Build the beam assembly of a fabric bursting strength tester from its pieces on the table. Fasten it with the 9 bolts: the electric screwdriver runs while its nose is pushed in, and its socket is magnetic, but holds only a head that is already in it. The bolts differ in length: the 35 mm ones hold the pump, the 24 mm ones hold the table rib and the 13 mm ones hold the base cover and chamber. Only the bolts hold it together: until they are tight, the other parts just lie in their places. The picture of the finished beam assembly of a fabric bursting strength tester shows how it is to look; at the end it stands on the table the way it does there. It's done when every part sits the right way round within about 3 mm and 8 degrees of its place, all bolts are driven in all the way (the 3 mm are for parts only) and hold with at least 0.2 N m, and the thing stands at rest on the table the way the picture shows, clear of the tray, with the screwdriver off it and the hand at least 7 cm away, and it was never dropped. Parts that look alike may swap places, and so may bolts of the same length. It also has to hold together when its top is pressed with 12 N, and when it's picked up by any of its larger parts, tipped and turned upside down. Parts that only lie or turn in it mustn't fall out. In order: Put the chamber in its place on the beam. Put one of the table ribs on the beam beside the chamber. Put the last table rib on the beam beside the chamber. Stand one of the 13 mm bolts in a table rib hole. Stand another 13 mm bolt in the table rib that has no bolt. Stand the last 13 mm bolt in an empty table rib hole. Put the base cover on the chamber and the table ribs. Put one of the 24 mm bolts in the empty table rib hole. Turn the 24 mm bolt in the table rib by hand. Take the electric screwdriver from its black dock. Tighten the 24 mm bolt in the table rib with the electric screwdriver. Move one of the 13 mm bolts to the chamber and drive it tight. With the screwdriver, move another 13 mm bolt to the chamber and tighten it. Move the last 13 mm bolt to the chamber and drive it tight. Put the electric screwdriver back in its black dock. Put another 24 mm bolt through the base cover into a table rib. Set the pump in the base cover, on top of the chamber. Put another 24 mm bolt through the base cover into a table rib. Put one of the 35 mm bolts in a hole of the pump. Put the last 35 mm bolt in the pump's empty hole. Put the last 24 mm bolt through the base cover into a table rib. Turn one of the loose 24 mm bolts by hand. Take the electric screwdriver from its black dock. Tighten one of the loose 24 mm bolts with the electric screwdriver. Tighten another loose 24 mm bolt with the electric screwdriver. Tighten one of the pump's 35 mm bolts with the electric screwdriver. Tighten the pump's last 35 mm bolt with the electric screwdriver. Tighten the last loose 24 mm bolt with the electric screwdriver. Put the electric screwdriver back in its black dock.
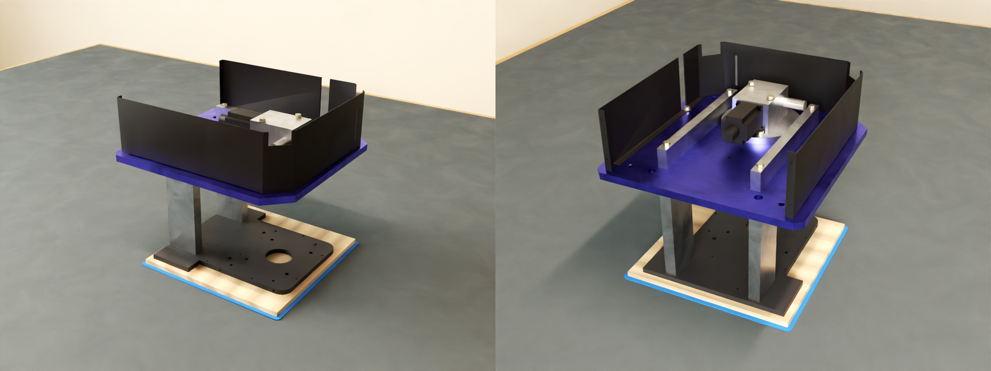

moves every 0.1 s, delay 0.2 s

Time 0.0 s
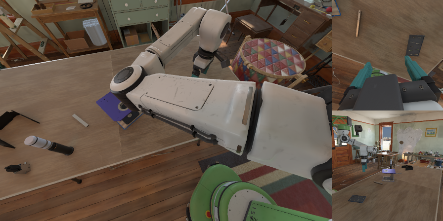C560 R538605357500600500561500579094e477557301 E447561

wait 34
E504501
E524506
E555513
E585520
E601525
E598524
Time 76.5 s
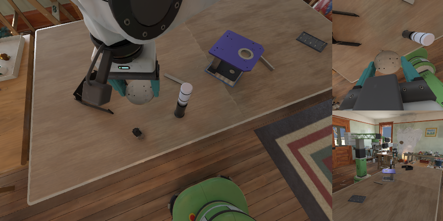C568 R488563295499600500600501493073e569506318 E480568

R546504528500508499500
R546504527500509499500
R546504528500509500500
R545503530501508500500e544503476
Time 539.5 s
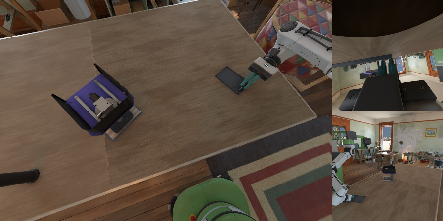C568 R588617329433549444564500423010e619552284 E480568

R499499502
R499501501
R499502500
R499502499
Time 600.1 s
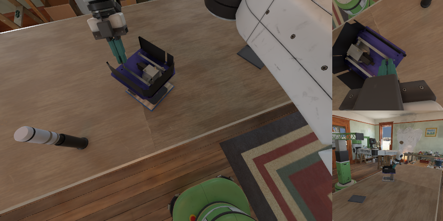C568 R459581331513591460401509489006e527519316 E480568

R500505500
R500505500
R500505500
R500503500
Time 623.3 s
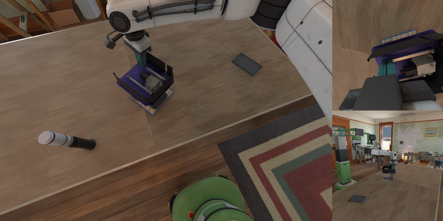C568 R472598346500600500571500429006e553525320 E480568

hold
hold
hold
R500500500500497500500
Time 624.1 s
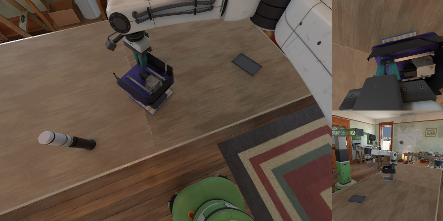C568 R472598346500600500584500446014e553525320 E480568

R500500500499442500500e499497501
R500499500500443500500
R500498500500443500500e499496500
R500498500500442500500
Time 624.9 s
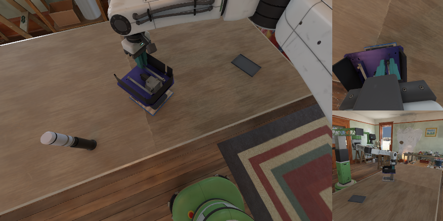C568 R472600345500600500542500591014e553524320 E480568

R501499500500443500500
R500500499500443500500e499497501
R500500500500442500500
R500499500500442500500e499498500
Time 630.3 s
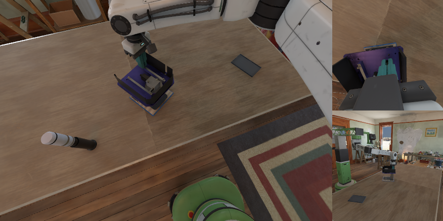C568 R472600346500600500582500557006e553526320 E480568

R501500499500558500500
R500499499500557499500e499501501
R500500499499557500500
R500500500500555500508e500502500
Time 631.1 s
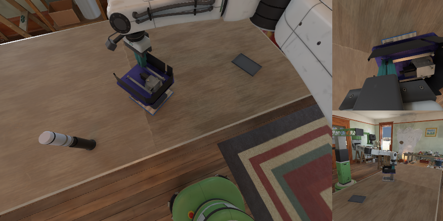C568 R472599346500600500571500430011e553526320 E480568

hold
hold
hold
hold
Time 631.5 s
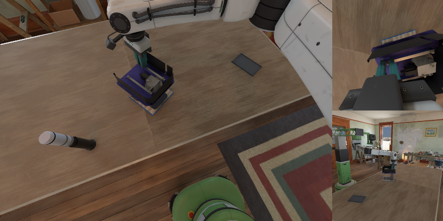C568 R472599346500600500571500429014e553526320 E480568

hold
R501500499500497500500
R501499499500479500500
R500498500500457500500e500496500
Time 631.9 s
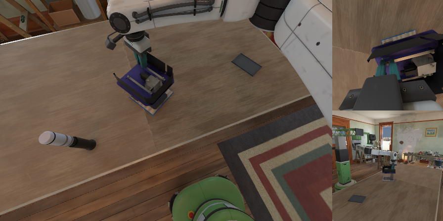C568 R472599346500600500571500430014e553526320 E480568

R500499500500445500500
R500499500500442500500e499496500
R500500500499442500500
R500499501500443500500e499496501
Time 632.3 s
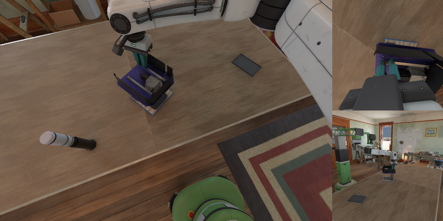C568 R472599346500600500599500485014e553526320 E480568

R500500500500443500500
R500498499500442500500e499497500
R500498500500442500500
R500501500500442500500e498497500
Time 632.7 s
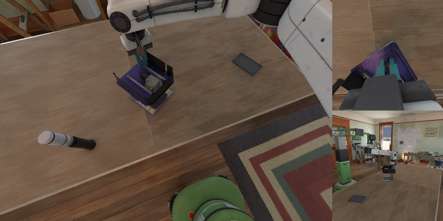C568 R472597346500600500576500565014e553523320 E480568

R499502500500442500500
R499499500500442500500
R500500499500443500500e499497501
R500500499500443500500
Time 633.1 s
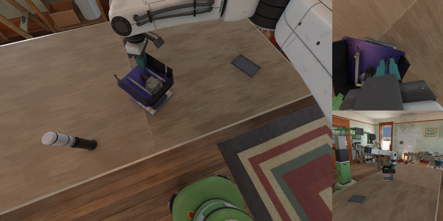C568 R472600346499600500500500600014e553526320 E480568

R500499499500442500500e499497500
R500497500500442500500
R500500500500442500500
R500501500500442500500e499499500
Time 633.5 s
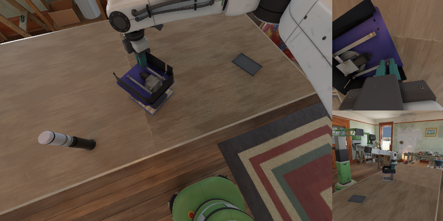C568 R472600345500600500425500566014e552523320 E480568

R500498500500443500500
R501499500500445500495
R501501500500464500500
R500499500500486500500
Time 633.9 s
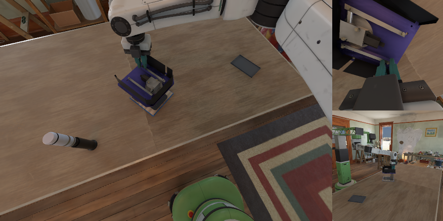C568 R472601345500600499403500477014e552525320 E480568

hold
R500499500500500500497
R501499500500500500497
hold
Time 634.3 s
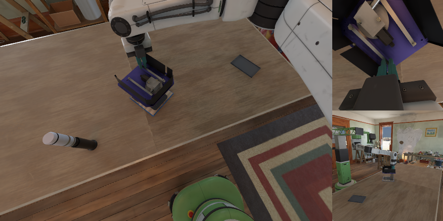C568 R472601346500600499406500465007e552525320 E480568

hold
R500499500500503500500
R500500500500522500500e500497501
R500500500501544500500
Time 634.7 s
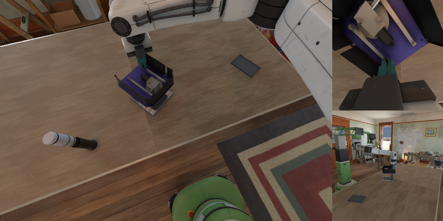C568 R472601346500600499406500467006e552525320 E480568

R500501500501555500500e500500500
R500501500500557500500
R500501500500558500500e499501500
R500501500500558500500
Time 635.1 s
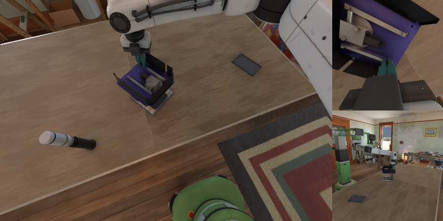C568 R472600345500600500404500528006e552524320 E480568

R500501500500558500500e500501500
R500500500500558500500
R500500499500557500500e500501500
R500501499500557500500
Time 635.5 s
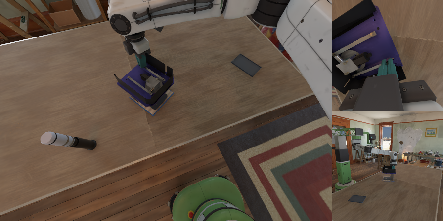C568 R472600346499600500459500591006e552524320 E480568

R500501499500558500500e500502500
R500501499500558500500
R500501499500558500500e500502500
R500501500500558500500
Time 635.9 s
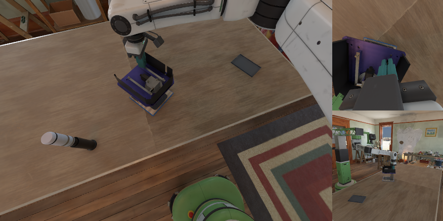C568 R472600346500600500551500586006e553525320 E480568

R500501500500557500500e500502500
R500501500500557500500
R500501500500558500500e501503500
R500501500500558501500
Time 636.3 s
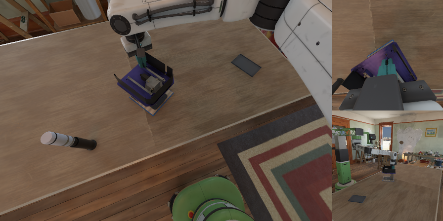C568 R472599346500600500596500529006e553525320 E480568

R500501500500558501500e501503500
R500501500500555500500
R500500500500536500500
R500499500501514500500
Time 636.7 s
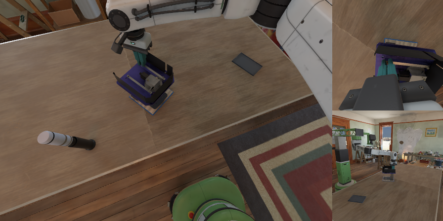C568 R472599346500600499579500439006e553526320 E480568

hold
R500499500500500500500
hold
hold
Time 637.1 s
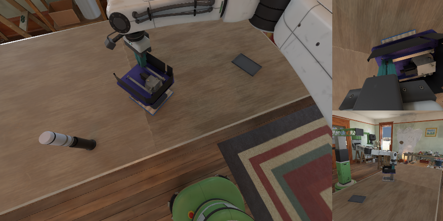C568 R472598346500600500571500429006e553526320 E480568

hold
hold
hold
hold
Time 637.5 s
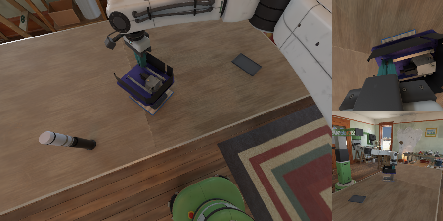C568 R472598346500600500571500429006e553526320 E480568

R500500500
R500501501500500500508
hold
hold
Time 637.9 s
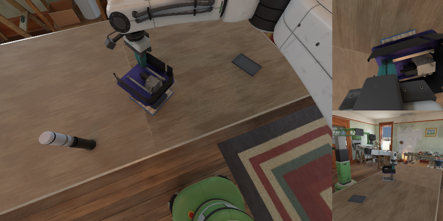C568 R472598346500600500571500429006e553527320 E480568

hold
R500500499501496500500
R500500499500476500500e500496500
R500499500500455500500
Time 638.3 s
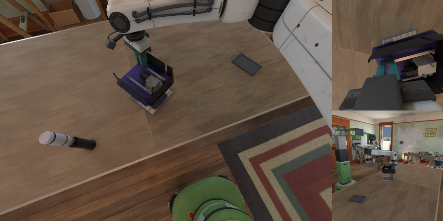C568 R472599346500600500572500431014e553527320 E480568

R500499500500445500500e499495500
R500500499500442500500
R500499499500442500500
R500499498499442500500e500497501
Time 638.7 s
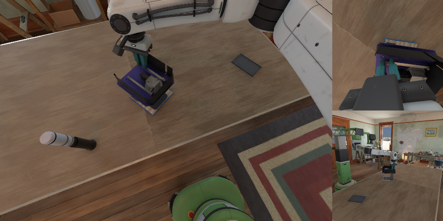C568 R472600346500600500599500487014e553526320 E480568

R500498499500442500500
R500498500500443500500e499496500
R500498501500443500500
R500501500500442500500e498496500
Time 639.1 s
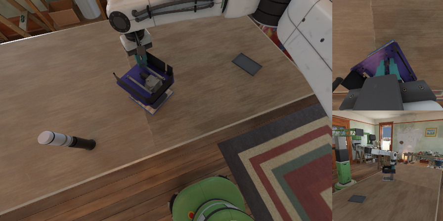C568 R472598345500600500574500567014e553523320 E480568

R501502500500442500500
R501498500500442500500
R500499500500442500500e499498501
R500500500500443500500
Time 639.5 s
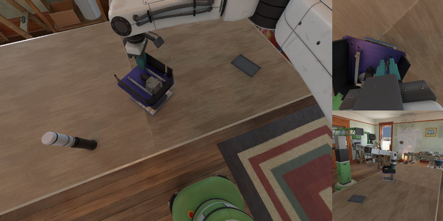C568 R472600346500600500498500600014e553525320 E480568

R500499499500443500500e499497500
R499498500500442500500
R499500500500442500500
R500502499500442500500e500499500
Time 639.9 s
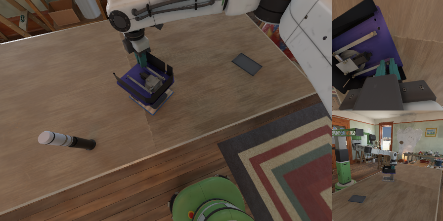C568 R472600345500600500417500556014e552524320 E480568

R501498500500442500500
R501499500500446500504
R500500500500467500500
R500500500500488500495
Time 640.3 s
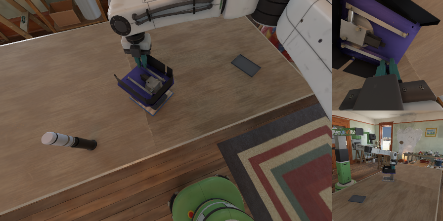C568 R472600345500600499401500485014e552524320 E480568

R500500500500498500495
hold
hold
R500499499500500500497
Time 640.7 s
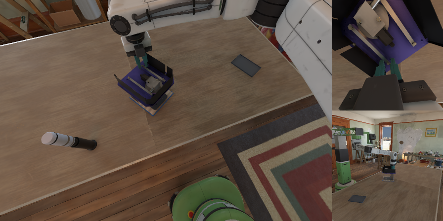C568 R472600346500600499406500465012e552524320 E480568

hold
R500499500500500500496
hold
R500500500500500500496
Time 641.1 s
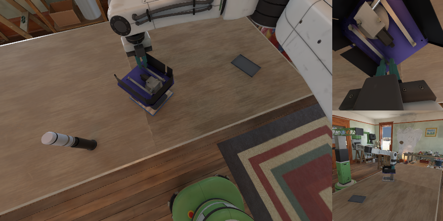C568 R472600345500600499406500465013e552524320 E480568

R500500500500500500497
hold
hold
hold
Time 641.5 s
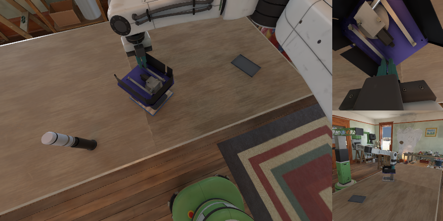C568 R472600346500600499406500465006e552524320 E480568

R501500500
R502500500e502497501
R501500501
hold
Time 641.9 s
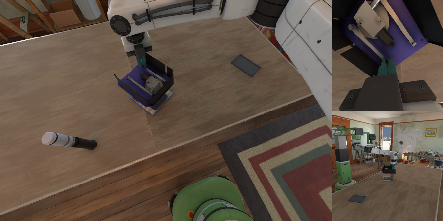C568 R473599346500600499406500465006e552522320 E480568

R499500501
hold
R499500500
R498500500
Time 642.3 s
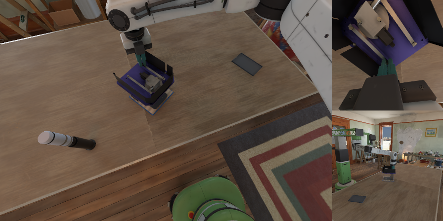C568 R472598346500600499406500465006e552521320 E480568

R499500499
R500501499
hold
R501501499
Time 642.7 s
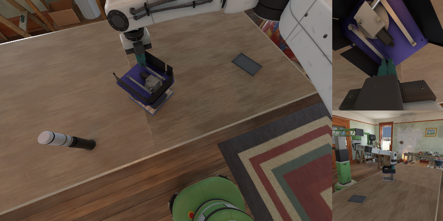C568 R472598345500600499406500465006e552521320 E480568

R501501500
R501501501
R501501502
R500501503
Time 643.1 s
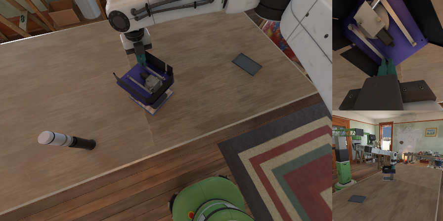C568 R472598346500600500406500465006e552521320 E480568

R499501502
hold
R500501500
R501501500501504501500
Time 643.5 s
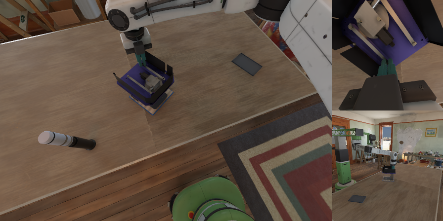C568 R472598346500600499406500465006e552521320 E480568

R501501500501524500500e502499500
R501501500501545500500
R500501500501556500500e500501500
R500501500500558500500
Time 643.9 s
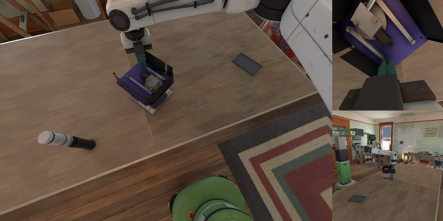C568 R472597346500600499401500488006e552520320 E480568

R500501500500558500500e499501500
R500501500500558500500
R500501500500558500500e500501500
R501501500500558500500
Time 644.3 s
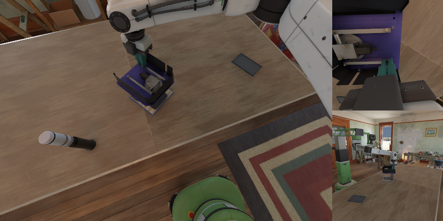C568 R472598345500600500426500567006e553523320 E480568

R501500500500558500500e500501500
R501500500500558500500
R500500500500558499500e499502500
R500500500500558499500
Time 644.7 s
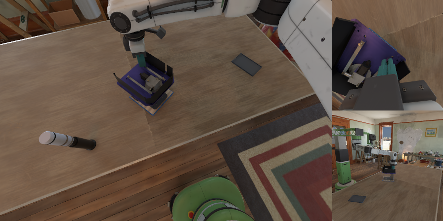C568 R472600346499600500502500600006e553525320 E480568

R500500500500557500500e500501500
R500501500501557500500
R500501500501558500500e500502500
R500500500500558500500
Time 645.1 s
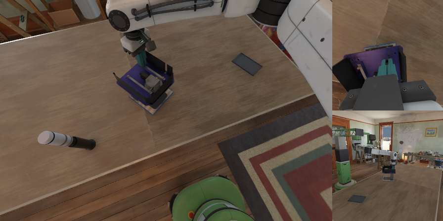C568 R472599346500600500577500564006e553525320 E480568

R500500500500558500500e500503500
R499500500500558500500
R499500500501558500500e500502500
R500500500501554500508
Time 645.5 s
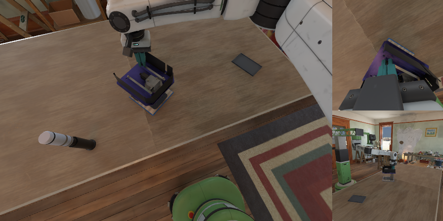C568 R472598346501600500599499484006e553526320 E480568

R500500500500534500500
hold
hold
hold
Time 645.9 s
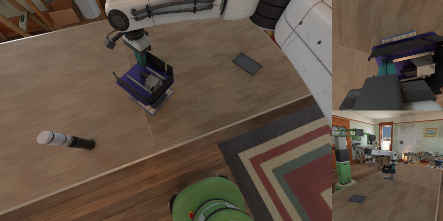C568 R472597346500600499571499429006e553526320 E480568

hold
hold
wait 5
R500499500501495500500
R500498500500474500500
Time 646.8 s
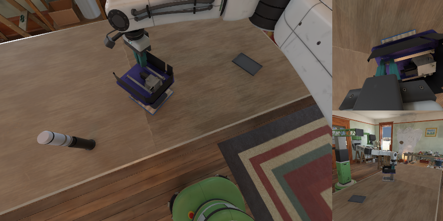C568 R472597346500600499571499430014e553526320 E480568

R500498500500453500500e501497500
R500499500500444500500
R501499500500443500500e500496500
R501500500499443500500
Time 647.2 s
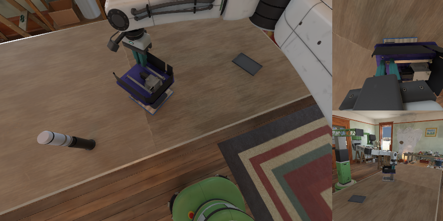C568 R472597346500600500595500469014e553525320 E480568

R500500500500442500500e500496500
R500502500500442500500
R500499500500442500500e499497501
R500499500500443500500
